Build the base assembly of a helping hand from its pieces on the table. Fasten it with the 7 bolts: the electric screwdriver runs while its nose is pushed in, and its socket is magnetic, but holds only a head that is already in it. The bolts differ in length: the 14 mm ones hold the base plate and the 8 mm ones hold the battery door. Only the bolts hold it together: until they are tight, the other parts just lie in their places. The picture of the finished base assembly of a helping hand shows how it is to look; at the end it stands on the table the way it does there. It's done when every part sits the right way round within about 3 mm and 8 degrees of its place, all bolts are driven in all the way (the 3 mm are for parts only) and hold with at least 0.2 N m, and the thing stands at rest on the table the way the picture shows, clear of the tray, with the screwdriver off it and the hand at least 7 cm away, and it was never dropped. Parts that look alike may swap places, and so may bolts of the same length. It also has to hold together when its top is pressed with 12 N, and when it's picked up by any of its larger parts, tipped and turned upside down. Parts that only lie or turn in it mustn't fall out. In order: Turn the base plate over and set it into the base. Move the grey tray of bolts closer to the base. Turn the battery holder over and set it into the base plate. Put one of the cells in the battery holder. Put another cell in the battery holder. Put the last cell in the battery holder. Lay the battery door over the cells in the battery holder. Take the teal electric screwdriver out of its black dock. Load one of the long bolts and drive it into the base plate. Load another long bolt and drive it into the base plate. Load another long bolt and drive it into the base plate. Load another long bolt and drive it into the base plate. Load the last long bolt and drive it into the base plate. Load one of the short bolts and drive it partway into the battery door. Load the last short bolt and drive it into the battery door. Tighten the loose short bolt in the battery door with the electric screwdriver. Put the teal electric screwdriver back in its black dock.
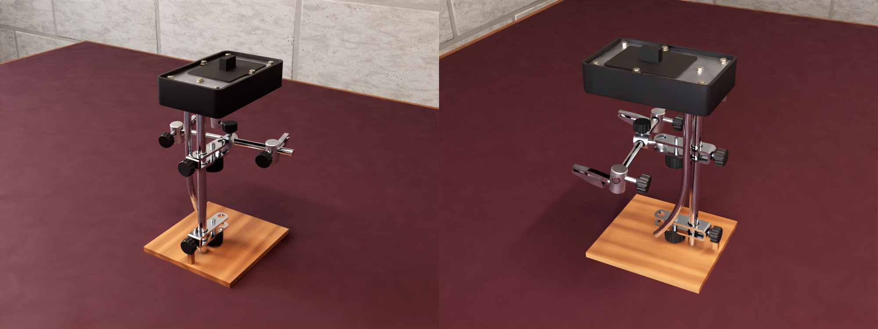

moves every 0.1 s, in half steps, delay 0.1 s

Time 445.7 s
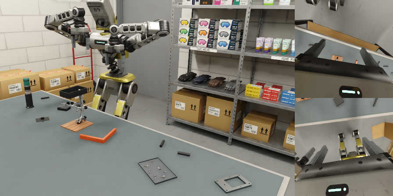C519 R396558652500600500414500551110e339521692 L452580630500600500586500449110e523524642

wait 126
R500492500 L500492500
R500476500e500476500 L500476500e500476500
R500460500e500458500 L500460500e500456500
R500452500e498448499 L500452500e500448498
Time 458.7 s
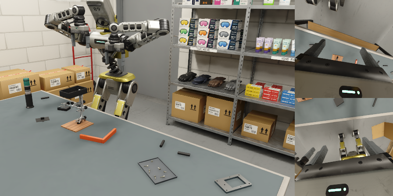C519 R396554652500600500414500551110e339520692 L452576630500600500586500449110e523522643

R500456500e498454499 L500456500e501454498
R500466500e498464499 L500466500e501464498
R500482500 L500482500
L500496500
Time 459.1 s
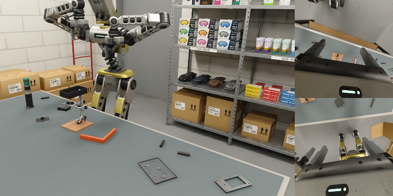C519 R396546652500600500414500551110e339510692 L452568630500600500586500449110e523512642

L500500500
hold
hold
R500500500
E503499
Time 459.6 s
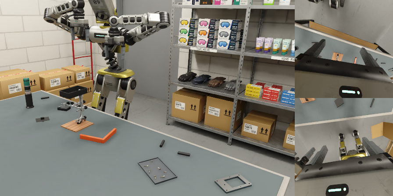C519 R396545652500600500414500551110e339509692 L452568630500600500586500449110e523512642

E516493
E535486
E546481
E538485
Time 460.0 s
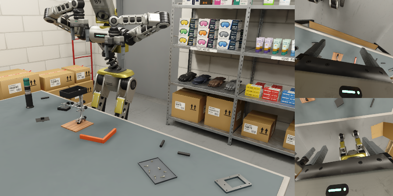C519 R396546652500600500414500551110e339509692 L452568630500600500586500449110e523512642

hold
hold
hold
hold
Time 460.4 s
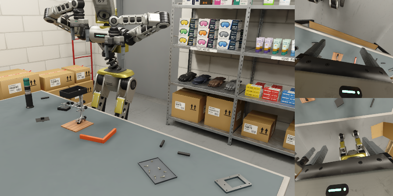C519 R396546652500600500414500551110e339510692 L452568630500600500586500449110e523512642

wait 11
E490500
E465500
E431500
E398500
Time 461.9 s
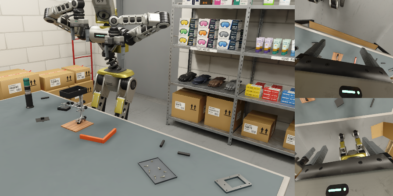C519 R396545652500600500414500551110e339509692 L452568630500600500586500449110e523512642

E373500
E362500
E365500
E383500
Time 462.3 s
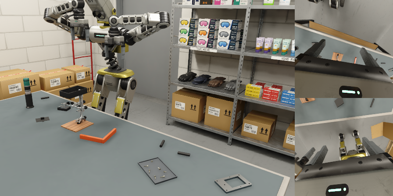C519 R396545652500600500414500551110e339509692 L452568630500600500586500449110e523512642

E413500
hold
hold
hold
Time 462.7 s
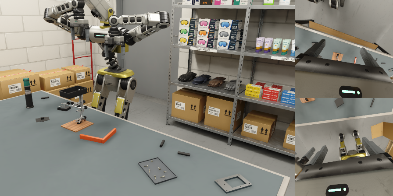C519 R396545652500600500414500551110e339509692 L452568630500600500586500449110e523512642

hold
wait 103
B499500501
R504500498500498500500 L506500501500498500500 B493500511
R516500493500494500500 L520500505500494500500 B482500528
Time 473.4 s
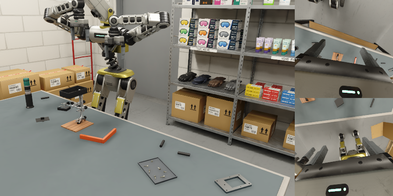C519 R396546652500600500414500551110e339509692 L452568630500600500586500449110e523512643

R534498491500490500500 L539500510500490500500 B473499543
R540498493499488502500 L546498514499490502500 B470499547
R523500495 L527500510500494500500 B476499538
R493502500500502500500 L494500498501500498500 B487499520
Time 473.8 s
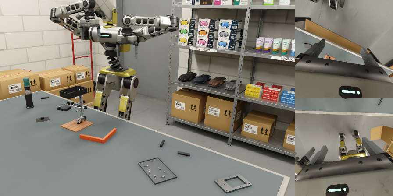C519 R415545656500600500407500536110e353509688 L473568643500600500593500464110e542519664

R469502503501508498500 L467500486501506498500 B497499509
R465502502501508498500 L463500485501508498500 B502500510
R486500501 L485502493 B502500520
R511498499500498500500 L510502503499498502500 B500500530
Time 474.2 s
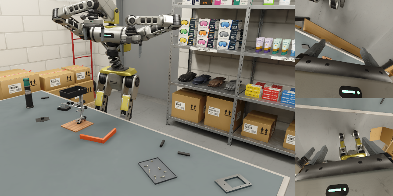C519 R416546658500600500406500534110e354510688 L475568647501600500594500466110e543514671

R524500497500494500500 L523500510499494502500 B499500539
R525500496500492500500 L526498513500492500500 B500501548
R524500496500492500500 L526500511500492500500 B500500556
R523500498500492500500 L524502513500492500500 B500500563
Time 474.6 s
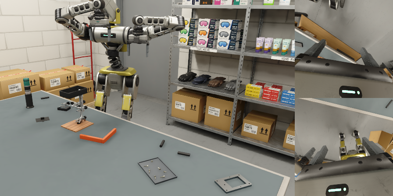C519 R429546656500600500402500520110e363510678 L489568653500600500598500479110e553518685

R520500501500494500500 L520500517500494500500 B500500568
R517500502498494501500 L517498515500494500500 B500500573
R516500501498494501500 L515500511502494499500 B500500577
R513500502500496500500 L512500511501496497500 B500500581
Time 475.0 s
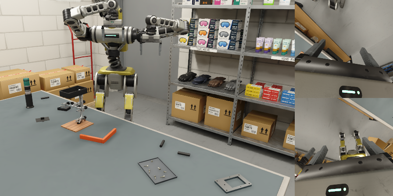C519 R450546656499600500400499496110e381510665 L509568668499600500600501505110e565527712

R511500503499496498500 L507500510 B500500583
R508500503 L505500506500498500500 B500500583
B500500582
B500500581
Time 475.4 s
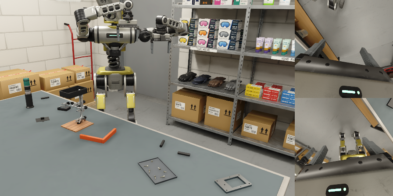C519 R472546662500600500405500469110e403510654 L526568690500600500595500531110e569531745

R498500499 L498500499e501500496 B500500578
R495500497500502500500 L497500494 B500500574
R493500495 L497500490500502500500 B500500569
R489500493500504500500 L497500486500504500500 B500500563
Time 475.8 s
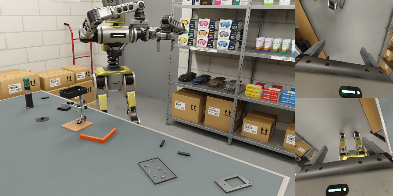C519 R489545672500600499415500448110e424509648 L535568711500600500585500552110e564531774

R488500490500506500500 L496500484500506500500 B500500556
R486500488500506500500 L494500482500506500500 B500500549
R487500487502506500500 L495500478500506500500 B500500541
R485500487502506500500 L496500476500508500500 B500500532
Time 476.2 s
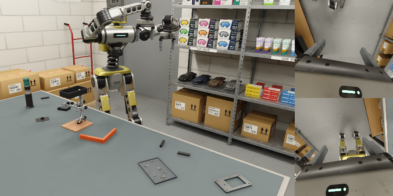C519 R498545679500600499422500437110e438510645 L538568724500600500578500563110e557526793

R484500484500508500500 L495498473500508500500 B500500523
R482500481500508500500 L494500471500508500500 B500500513
R481500481500508500500 L495500469500508500500
R483500483500508500500 L495500471500508500500
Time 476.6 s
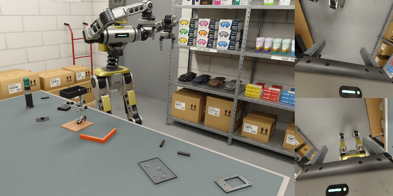C519 R499545681500600500424500435110e441510642 L538568726500600500577500564110e553518797

R486500487500506500500e483494491 L495500479500506500500
R493500495500504500500 L498500489
R498500498
L500500498
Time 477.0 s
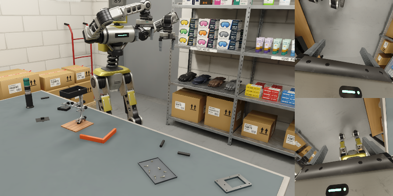C519 R496545678500600500421500439110e438509640 L537568722500600500579500561110e553512792

R498500498
hold
R500500500
hold
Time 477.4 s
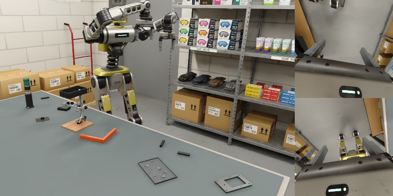C519 R496545677500600500421500439110e437509640 L537568721500600500579500561110e553512792

R500500500
B501500500
B505500500
B512500499
B520500499
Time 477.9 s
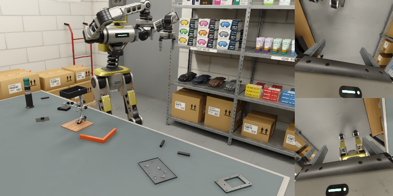C519 R497545677500600500421500439110e438509639 L538568721500600500579500561110e553512791

B527500499
B533500499
R500500498 L500500498 B539500498
B545500498
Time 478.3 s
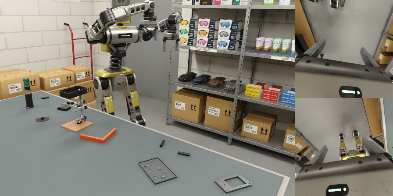C519 R504545667500600500420500439110e444509631 L545568711500600500579500561110e560512783

L501500496 B551500498
R500502498 B556500498
B560500498
L500502498 B563500497
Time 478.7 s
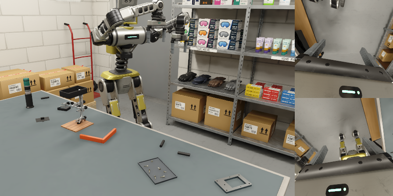C519 R517545648500600500420500440110e456509614 L559568692500600500580500560110e573512765

B567500497
R498500498500502500500 B570499497
B572499497
B573500497
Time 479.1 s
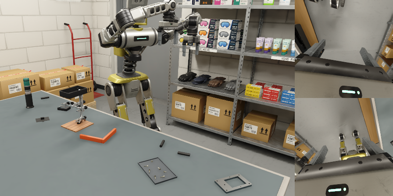C519 R533546624500600500419500441110e472510591 L576568667500600500580500560110e590512741

L500500500500502500500 B574500497
R502500502 L502500500 B574500497
B573500497
B572500497
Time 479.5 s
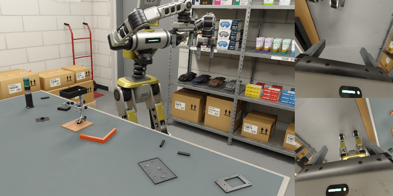C519 R551546598500600500418500442110e489509565 L594568641500600500581500558110e609512714

B570500497
B568500497
B565500497
B561499497
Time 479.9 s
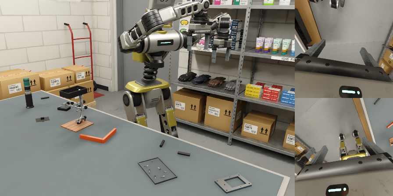C519 R568546574500600500418500443110e506509541 L611568616500600500582500558110e627512689

B556499498
B551500498
B546500498
R502500502 L500500504 B541500498
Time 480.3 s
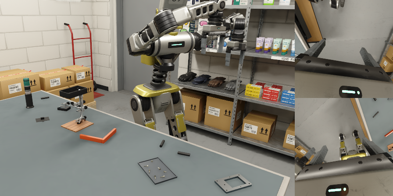C519 R581546554500600500418500443110e519509521 L625568596500600500582500557110e641512668

B534500499
R500498502500498500500 L500498502500498500500 B528500499
B521500499
B514500499
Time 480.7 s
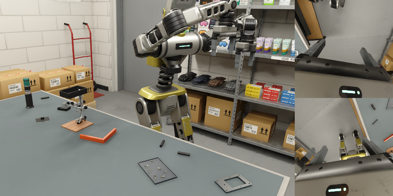C519 R589545543500600500418500443110e528509509 L633568584500600500582500557110e650512655

L498500502 B507500500
R500500502 B502500499
R498500500 L498500500 B500500495
R496500498500502500500 L499500494500502500500 B500500491
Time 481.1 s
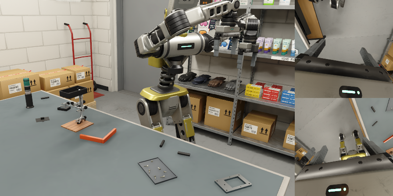C519 R590545540500600500418500443110e530509505 L634568582500600500582500557110e652512652

R493500493500504500500 L497500488500504500500 B500500487
R493500493 L497500490 B500500486
R494500495500502500500 L499500494500502500500 B500500485
B501500487
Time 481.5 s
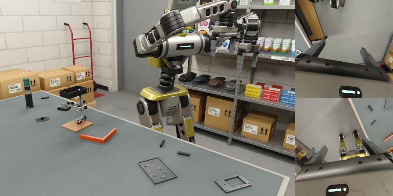C519 R586545537500600500415500448110e525510505 L632568577500600500585500552110e654510646

R500500500 B501500490
R504500502500498500500 L502500504500498500500 B500500495
R508500506 L503500510
R508500506500498500500 L503500514500498500500
